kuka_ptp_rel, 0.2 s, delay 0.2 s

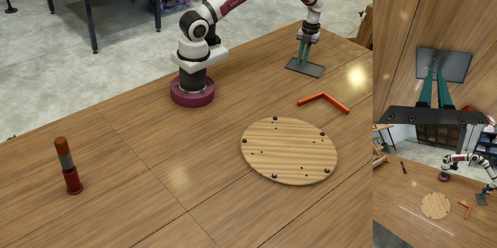R joints -77 60 67 -23 68 128, 126 481 29, 4 -10 -99, 92 38 0, 10. Camera 895 -709 867, -59 45 -67, 60 80 1

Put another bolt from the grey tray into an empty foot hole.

PTP_REL {A1 0.05, A2 0.51, A3 -0.08, A4 0.14, A5 -0.52, A6 0.16}
